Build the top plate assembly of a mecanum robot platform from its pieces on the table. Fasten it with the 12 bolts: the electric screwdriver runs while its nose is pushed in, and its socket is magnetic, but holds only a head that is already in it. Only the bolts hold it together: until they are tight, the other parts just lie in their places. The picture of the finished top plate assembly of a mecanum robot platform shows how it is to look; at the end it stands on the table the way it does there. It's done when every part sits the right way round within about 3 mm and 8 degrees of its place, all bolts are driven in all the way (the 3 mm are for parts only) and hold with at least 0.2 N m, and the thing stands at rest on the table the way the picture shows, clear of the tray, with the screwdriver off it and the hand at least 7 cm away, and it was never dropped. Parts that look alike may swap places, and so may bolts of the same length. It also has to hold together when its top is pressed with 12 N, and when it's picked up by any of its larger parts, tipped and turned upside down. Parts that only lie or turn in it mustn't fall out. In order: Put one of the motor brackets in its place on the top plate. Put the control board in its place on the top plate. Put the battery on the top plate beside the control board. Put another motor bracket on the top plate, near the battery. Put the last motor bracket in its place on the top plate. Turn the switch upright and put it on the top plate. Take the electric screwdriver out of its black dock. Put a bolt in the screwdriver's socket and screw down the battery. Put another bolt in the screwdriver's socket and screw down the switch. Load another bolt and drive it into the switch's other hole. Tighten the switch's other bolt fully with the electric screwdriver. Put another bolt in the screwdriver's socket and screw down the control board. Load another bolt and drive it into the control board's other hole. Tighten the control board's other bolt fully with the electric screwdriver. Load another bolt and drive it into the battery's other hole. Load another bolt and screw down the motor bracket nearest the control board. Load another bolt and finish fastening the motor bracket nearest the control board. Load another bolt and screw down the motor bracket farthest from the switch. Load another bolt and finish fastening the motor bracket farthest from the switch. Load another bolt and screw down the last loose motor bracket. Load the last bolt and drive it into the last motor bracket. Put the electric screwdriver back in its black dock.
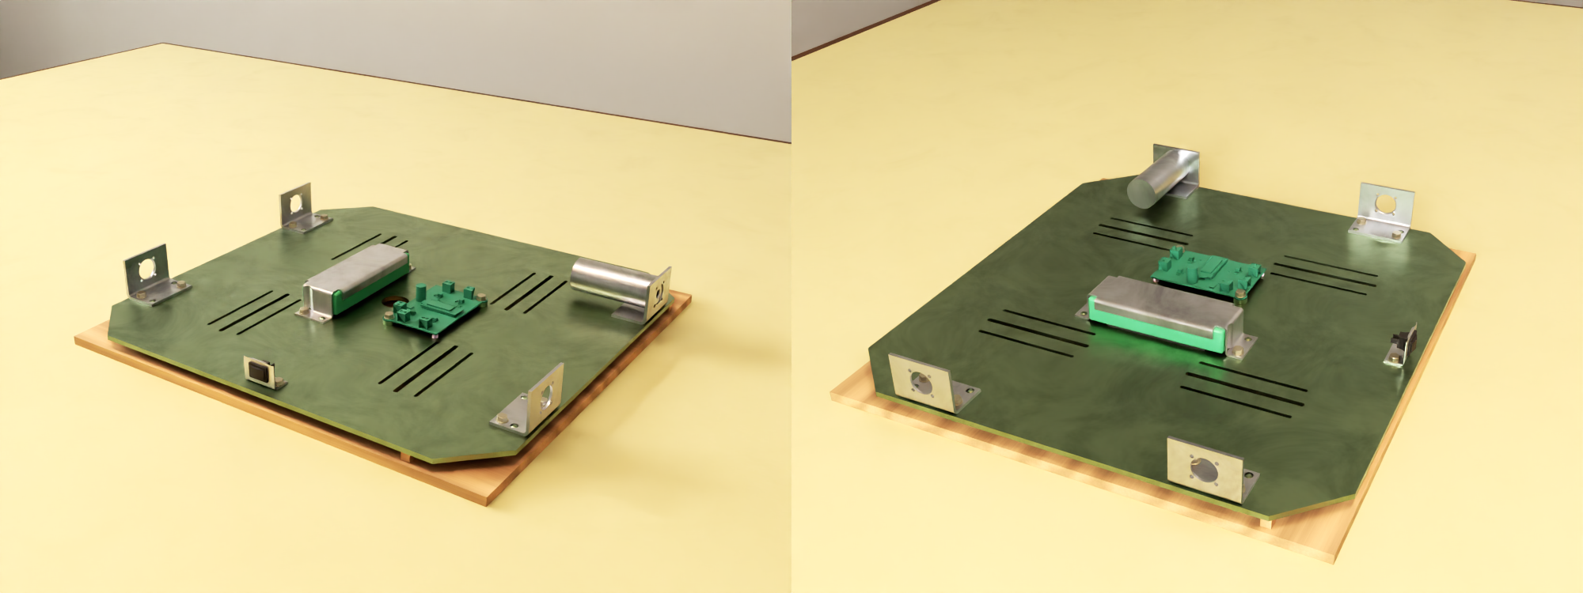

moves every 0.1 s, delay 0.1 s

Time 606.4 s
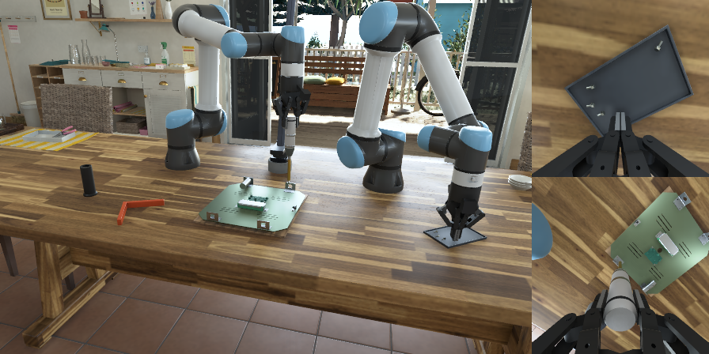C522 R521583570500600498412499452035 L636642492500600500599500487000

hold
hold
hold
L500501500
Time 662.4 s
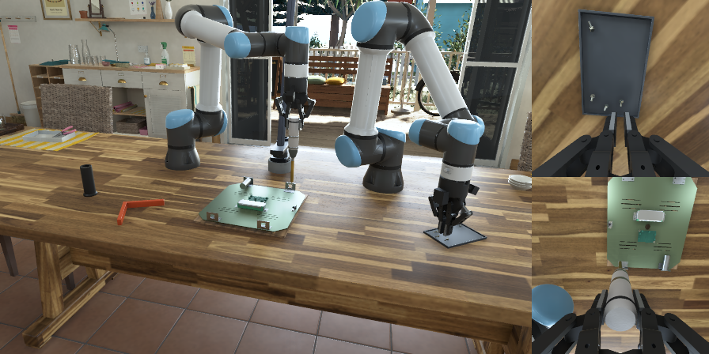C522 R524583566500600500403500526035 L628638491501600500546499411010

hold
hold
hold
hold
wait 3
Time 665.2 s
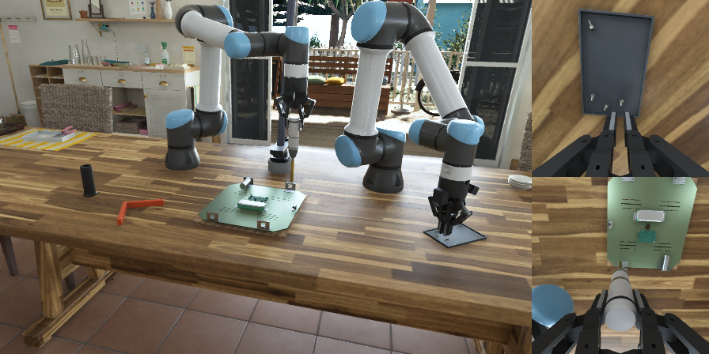C522 R524583566500600500403500526035 L628638491501600500546499411010

hold
hold
hold
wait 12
L500500500500500500503
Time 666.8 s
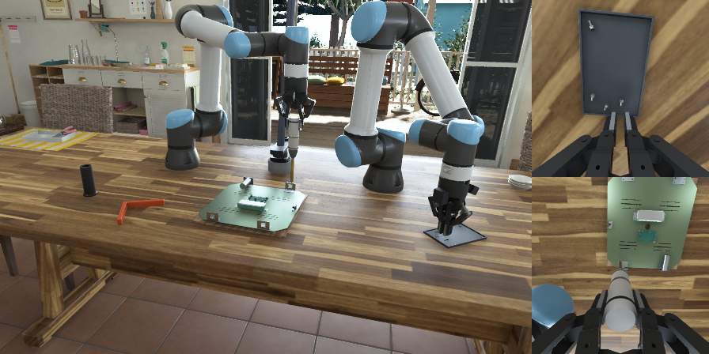C522 R524583566500600500403500526035 L628638491501600500546499411010

R502503503 L501501500499501502503
R504508507 L501502500498503505494
R504511507 L502504501497505508500
R501509504 L502506501496506510500
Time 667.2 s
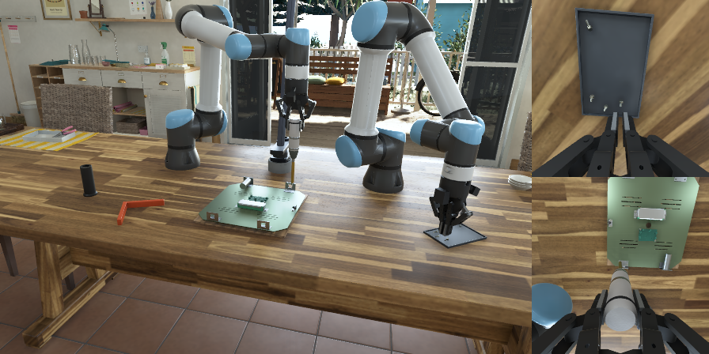C522 R525585568500600500403500526035 L628638491496600498543500410006

R499507501 L502506501496506509500
R500504499 L502505501496505508500
R500503499 L501504500498503506500
R500502500 L500504500499502503500
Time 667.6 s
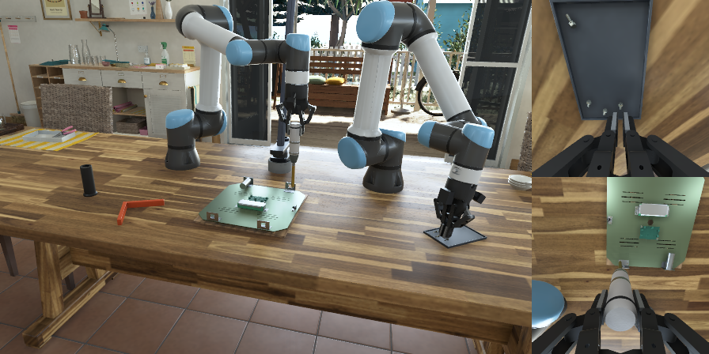C522 R525588569500600500403500526035 L629641492484598493536500407006

R500502500 L500504500
R500502500 L501504501
R500502500 L502504501
R500501500 L501504500
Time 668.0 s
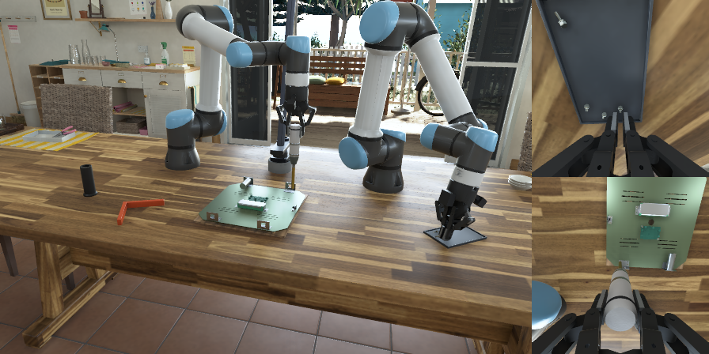C522 R525590569500600500403500526035 L629642492481598493534500406006

R500501500 L500503500
R501501500
R500501500
R500501500
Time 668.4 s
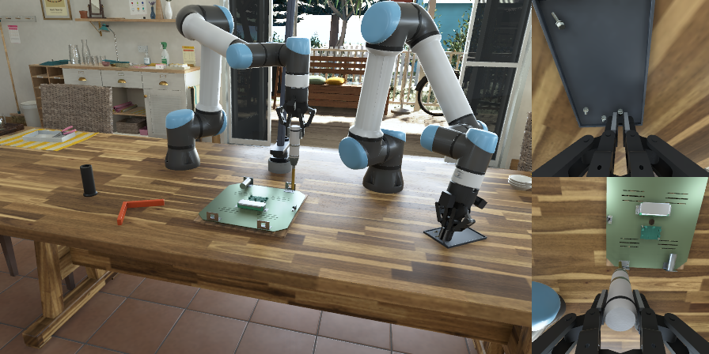C522 R525591569500600500403500526035 L629643492481598493534500406006

hold
R500500500
hold
hold
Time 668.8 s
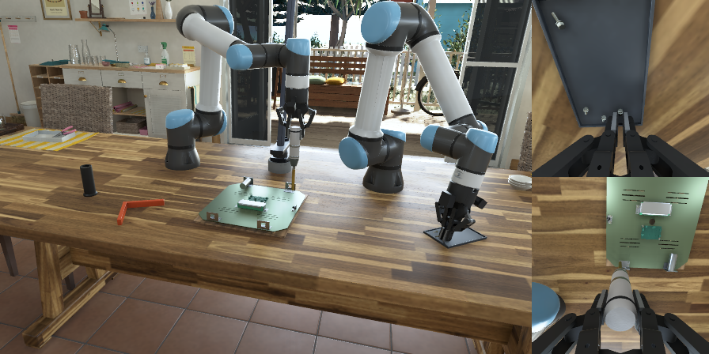C522 R525592569500600500403500526035 L629643492481598493534500406006

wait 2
R500501500
R500504500
R500506500
R499505500
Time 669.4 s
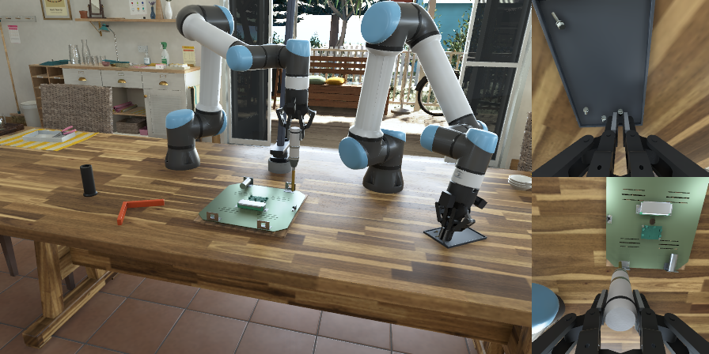C522 R525593569500600500403500526035 L629643492481598493534500406006

R499505501
R500504501
R500504501
hold
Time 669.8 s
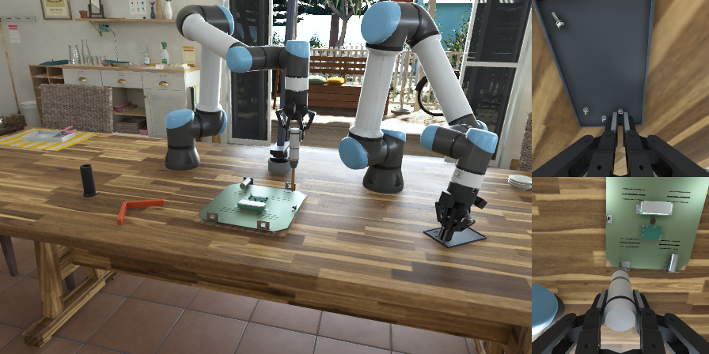C522 R525593569500600499403500526035 L629643492481598493534500406006

R499505501
R499505500
hold
hold
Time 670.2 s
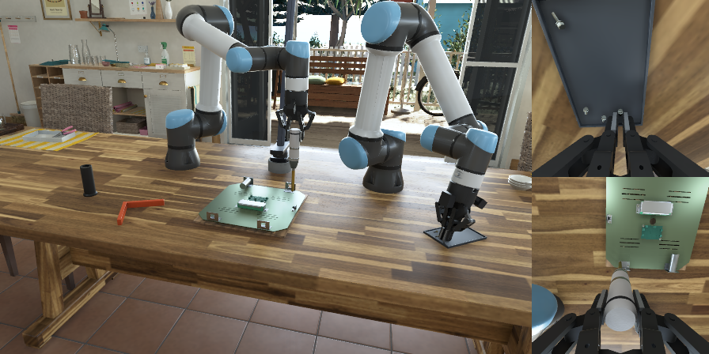C522 R525593569500600499403500526035 L629643492481598493534500406006

R499505500
hold
R500505500
hold
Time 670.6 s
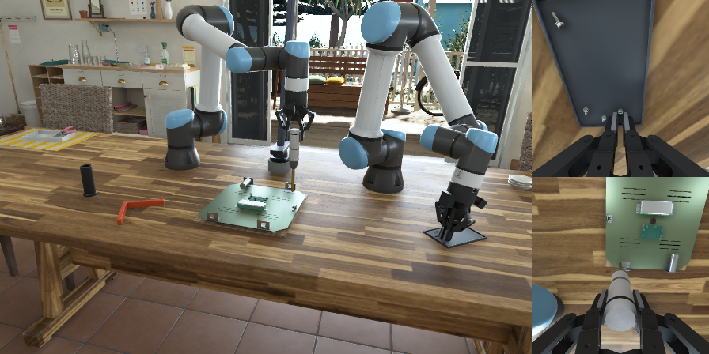C522 R525594568500600500403500526035 L629643492481598493534500406006

hold
hold
R499505501
hold
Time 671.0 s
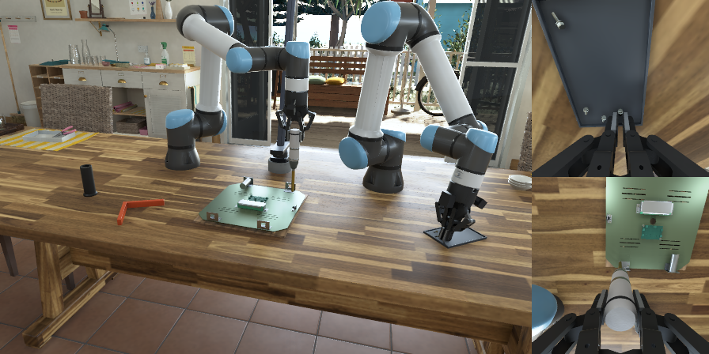C522 R525594568500600500403500526035 L629643492481598493534500406006

hold
R500505500
hold
hold
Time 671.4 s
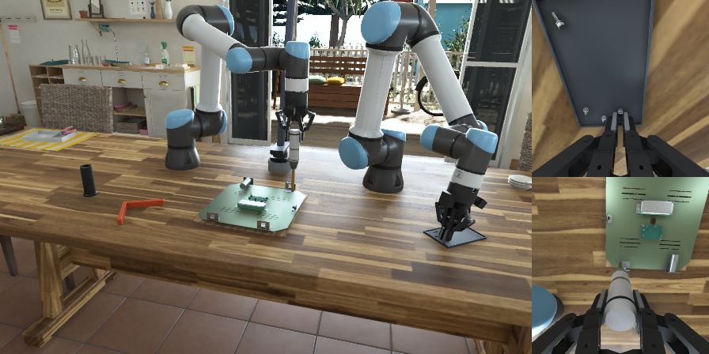C522 R525594569500600500403500526035 L629643492481598493534500406006

R499505501
hold
hold
R500505500
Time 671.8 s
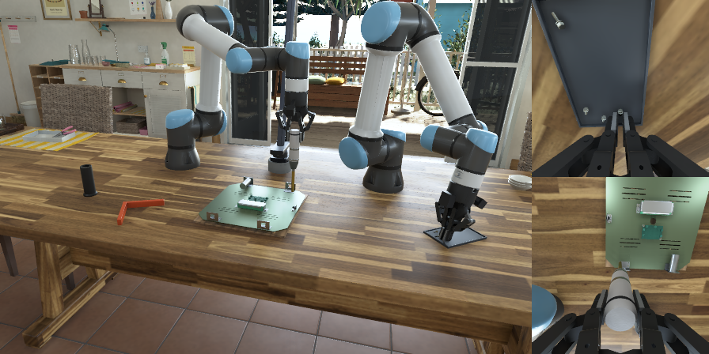C522 R525594569500600499403500526035 L629643492481598493534500406006

hold
hold
R499506501
hold
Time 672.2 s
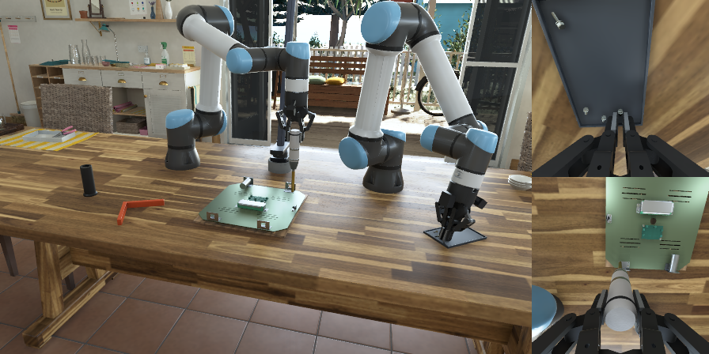C522 R525594568500600500403500526035 L629643492481598493534500406006

R499505501
hold
hold
hold
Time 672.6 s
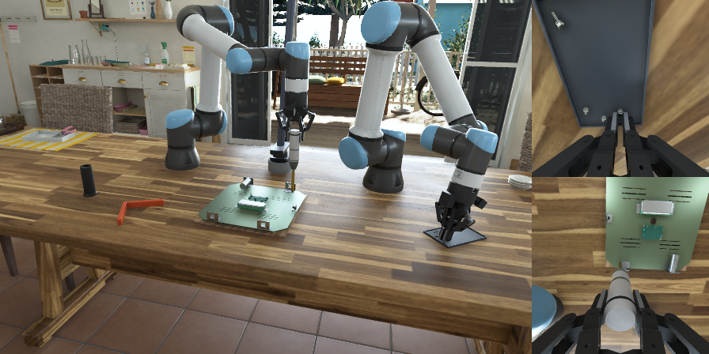C522 R525594569500600499403500526035 L629643492481598493534500406006

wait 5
L500501500500500500495
R500504500
R500503500
R500501500
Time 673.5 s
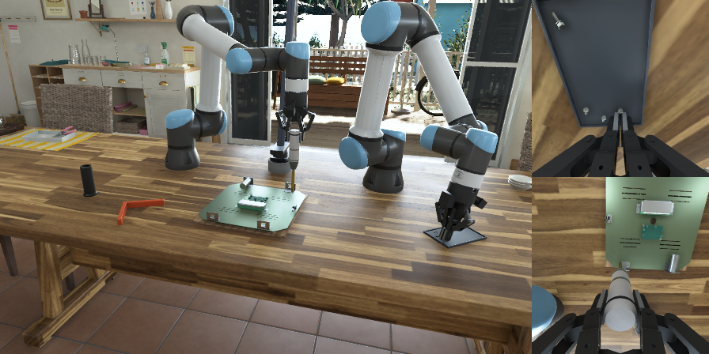C522 R525594569500600500403500526035 L629643492481598493534500406001

R500500500
R500500500
R500500500 L500500500
R500500500 L500498500
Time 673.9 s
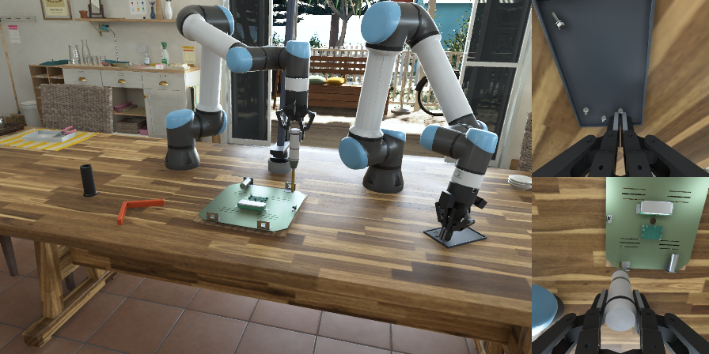C522 R525593568500600500403500526035 L629643492481598493534500406001

L500496500
L500494499
L500495499
L500497500
